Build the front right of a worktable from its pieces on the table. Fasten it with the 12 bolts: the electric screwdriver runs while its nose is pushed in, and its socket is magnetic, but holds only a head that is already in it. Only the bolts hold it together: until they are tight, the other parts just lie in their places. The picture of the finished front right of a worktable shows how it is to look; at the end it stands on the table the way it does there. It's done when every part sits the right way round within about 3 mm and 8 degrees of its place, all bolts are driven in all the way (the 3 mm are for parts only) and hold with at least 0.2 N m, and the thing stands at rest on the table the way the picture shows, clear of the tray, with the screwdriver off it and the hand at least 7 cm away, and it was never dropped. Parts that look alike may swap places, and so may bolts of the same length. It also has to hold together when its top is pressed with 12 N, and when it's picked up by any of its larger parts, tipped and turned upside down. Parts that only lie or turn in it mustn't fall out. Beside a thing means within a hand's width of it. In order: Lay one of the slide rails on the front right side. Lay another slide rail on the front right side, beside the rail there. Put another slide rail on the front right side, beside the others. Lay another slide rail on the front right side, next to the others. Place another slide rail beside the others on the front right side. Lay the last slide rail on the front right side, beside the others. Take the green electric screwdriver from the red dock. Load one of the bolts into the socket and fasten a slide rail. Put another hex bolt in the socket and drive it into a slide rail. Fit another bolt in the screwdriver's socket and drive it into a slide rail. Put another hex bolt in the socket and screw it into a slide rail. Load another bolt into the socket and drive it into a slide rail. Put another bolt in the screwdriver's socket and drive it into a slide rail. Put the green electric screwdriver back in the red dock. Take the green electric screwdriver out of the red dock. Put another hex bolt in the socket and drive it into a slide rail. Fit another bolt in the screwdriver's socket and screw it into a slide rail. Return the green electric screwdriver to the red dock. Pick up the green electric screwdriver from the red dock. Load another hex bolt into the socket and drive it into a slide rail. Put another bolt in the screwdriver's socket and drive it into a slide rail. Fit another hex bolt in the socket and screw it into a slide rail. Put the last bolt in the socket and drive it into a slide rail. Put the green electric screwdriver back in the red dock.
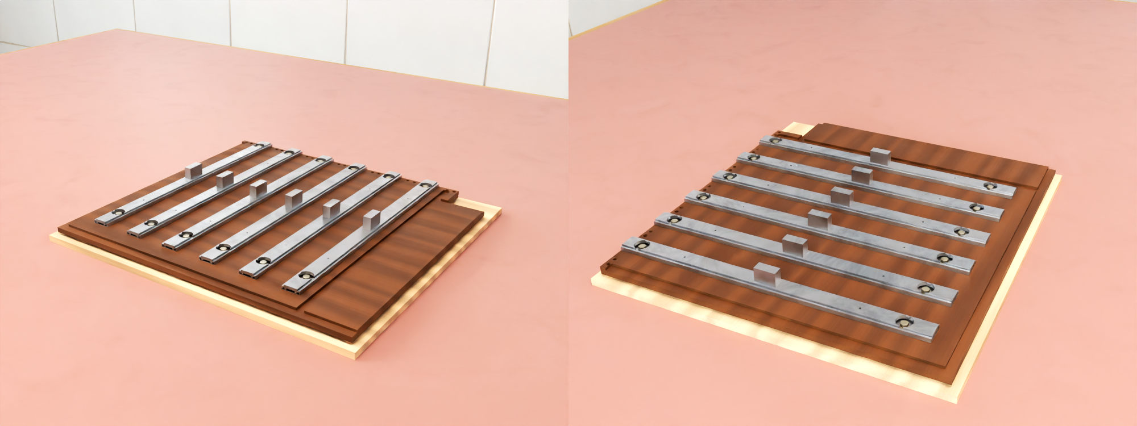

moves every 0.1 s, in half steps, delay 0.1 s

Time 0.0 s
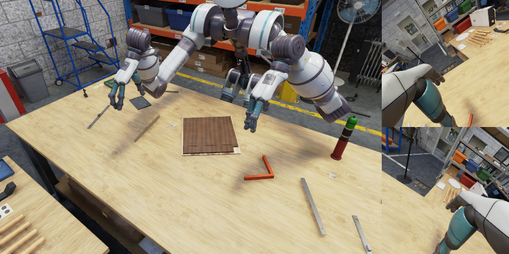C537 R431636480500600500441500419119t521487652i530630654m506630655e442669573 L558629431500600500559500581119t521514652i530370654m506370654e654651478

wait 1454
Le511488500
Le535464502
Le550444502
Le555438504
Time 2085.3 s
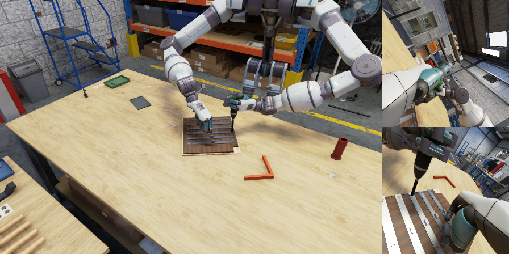C537 R512698501500600499555499416001t524543633i527574635m508554593e466632630 L538657521413479545545505589000t585383598i532436605m507443596e688617496

Li500502496
L498506502m500501496
hold
hold
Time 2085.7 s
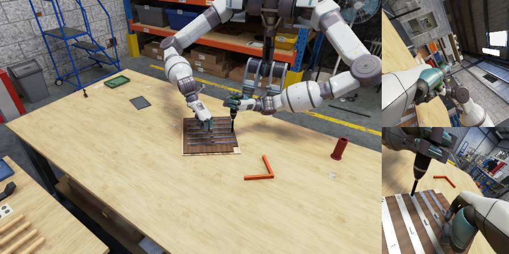C537 R512698501500600499555499416001t524543633i527574635m508554593e466632630 L537658521413479544544505589000t585383598i532436605m507443596e688618496

Lm500500496
L502504498
L502500498
L503496497
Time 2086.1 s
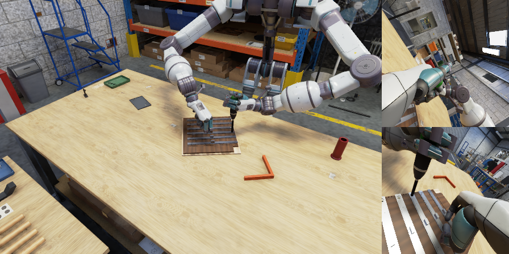C537 R512698501500600499555499416001t524543633i527574635m508554593e466633630 L537658521413480545545506589000t585383598i532436605m507443596e688618496

L503496497
L503498497
hold
hold
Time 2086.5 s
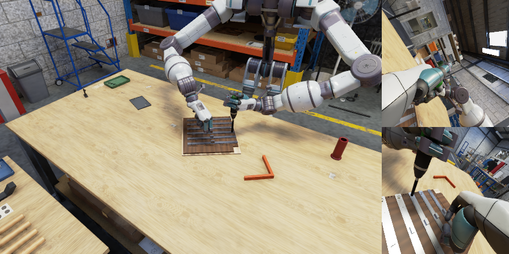C537 R512698501500600499555499416001t524543633i527574635m508554593e466633630 L538657521413479545545505589000t585383598i532436605m507443596e688617496

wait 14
L500502500
L500504500
L498506500
L498508500
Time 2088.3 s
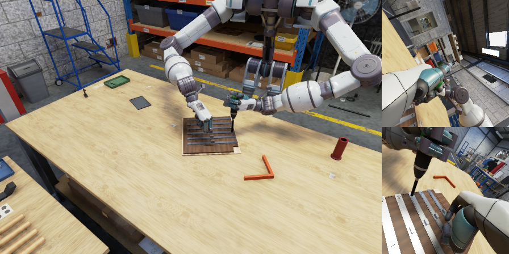C537 R512698501500600499555499416001t524543633i527574635m508554593e466632630 L538657521413479545545505589000t585383598i532436605m507444596e688617496

hold
hold
hold
hold
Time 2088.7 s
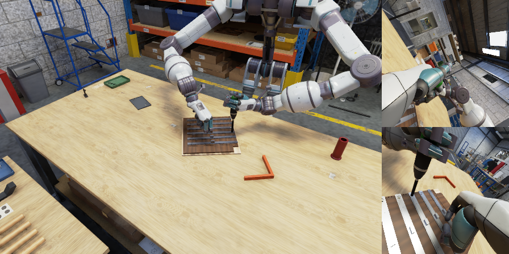C537 R512698501500600499555499416001t524543633i527574635m508554593e466632630 L537657521413479544544505589000t585383598i532436605m507444596e688618496

L503498497e495494497
L505494497
L505494497
L504494499
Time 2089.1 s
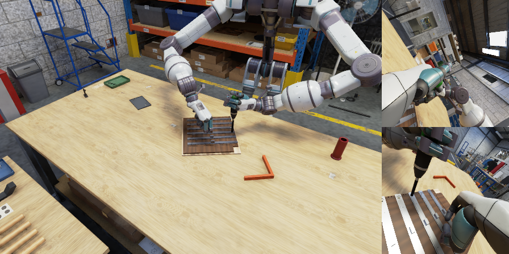C537 R512698501500600499555499416001t524543633i527574635m508554593e466632630 L538657520413479545545505589000t585383598i532436605m507444596e688616495

L502494500
L500492500
L498492500
L498492500m500500496
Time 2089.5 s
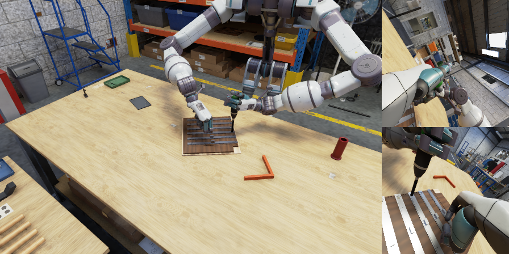C537 R512698501500600499555499416001t524543633i527574635m508554593e466632630 L538656520413477544545505589000t585383598i532437605m507444596e688617496

hold
L500498500
hold
hold
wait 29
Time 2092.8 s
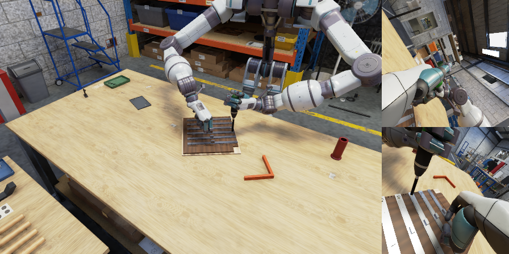C537 R512698501500600499555499416001t524543633i527574635m508554593e466632630 L538655520413478544544505589000t585383598i532437605m507444595e689616495

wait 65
R497500505500498502500 L500496500
R485500516503492505500 L500490500
R470498529506482509500 L500484502
R452500541509472514500 L500476502
R438502553515464519500 L495470503502500502500
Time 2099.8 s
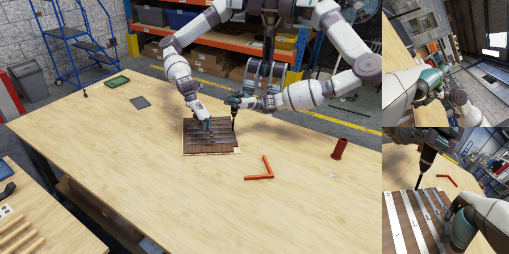C537 R509698504496600501560503420001t524543633i527574635m508554593e464630631 L538653520413478544544505589000t585383598i532437605m507444595e689615495

R429506561517460521500 L480470502508498507500m500500496
R428508565517458521500 L468476505513496512500
R427506567516458517500 L459484507518494517500e450536505
R427502569518458515500 L455492508520492518500
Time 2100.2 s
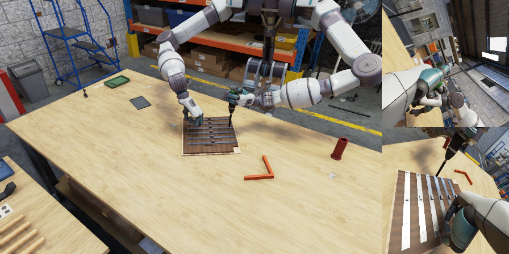C537 R494699517480598508578521441001t524543633i527574635m508554593e460624633 L535647521414471542543502590000t585383598i532437605m507444595e687617495

R423498568517460513500 L453494510520492518500
R421500571518460508500 L455496510522492518500
R422502575517460504500e484470520 L455492508523492520500e438550518
R424504574517462502500 L453492508521492520500
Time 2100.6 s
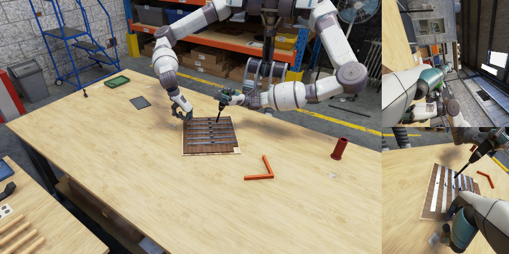C537 R477699532469594510589533470001t524543633i527574635m508554593e457618638 L525645522418453532539493592000t585383598i532437605m507444595e675628498

R424502574516462500500 L451492509522494518500
R428502573516462497500 L453494508522494518500
R428502571513464495500 L455494510522492518500
R428504573513466493500 L456496512522492518500e434546535
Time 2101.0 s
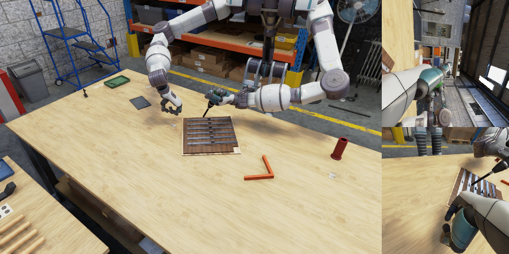C537 R461700547466593510594534500001t524543633i527574635m508554593e454613644 L515643523425437519537484592000t585383598i532437605m507444595e662638503

R425500576512466489500 L454494512523492520500
R425496576512468487500e491476525 L451494511523492520500
R427498578511468483500 L449494511522492518500
R429498579508470482500 L451492511522492518500e431532542
